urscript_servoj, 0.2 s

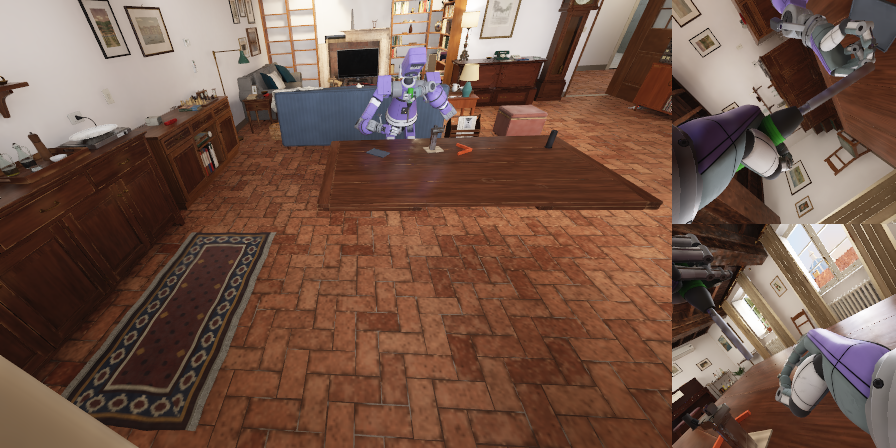R joints 55 34 -15 99 100 -41 18, 576 -88 921, 0 97 -23, 98 5 20, 0, tips 18 40 106, 19 53 108, 7 44 64, -11 42 57. L joints 98 17 -40 103 51 -54 -77, 638 -69 1125, 96 -25 -12, 26 96 9, 0, tips 14 -39 123, 17 -47 124, 7 -40 76, -10 -39 73. Torso joints 324. Base. Camera 2536 -363 1571, -80 -9 -59, -7 100 -5
servoj([0.9632, 0.5884, -0.2705, 1.7248, 1.7368, -0.7235, 0.3096]) # right
rq_move(255) # right
set_thumb([0.018, 0.040, 0.106]) # right
set_index([0.019, 0.053, 0.108]) # right
set_middle([0.007, 0.044, 0.064]) # right
set_ring([-0.011, 0.042, 0.057]) # right
servoj([1.7184, 0.2925, -0.6955, 1.7905, 0.8984, -0.9423, -1.3438]) # left
rq_move(255) # left
set_thumb([0.014, -0.039, 0.123]) # left
set_index([0.017, -0.047, 0.124]) # left
set_middle([0.007, -0.040, 0.076]) # left
set_ring([-0.010, -0.039, 0.073]) # left
set_torso([0.324])
set_base([0.000, 0.000, 0.0000])

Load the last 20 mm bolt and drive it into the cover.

servoj([0.9189, 0.5715, -0.3061, 1.8156, 1.5863, -0.5531, 0.5567]) # right
rq_move(254) # right
set_thumb([0.018, 0.044, 0.104]) # right
set_index([0.020, 0.050, 0.105]) # right
servoj([1.7230, 0.2918, -0.6955, 1.7894, 0.9013, -0.9500, -1.3398]) # left
set_thumb([0.022, -0.064, 0.112]) # left
set_index([0.022, -0.023, 0.111]) # left
set_middle([0.007, -0.041, 0.071]) # left
set_ring([-0.010, -0.041, 0.066]) # left
set_base([0.000, 0.000, 0.0001])
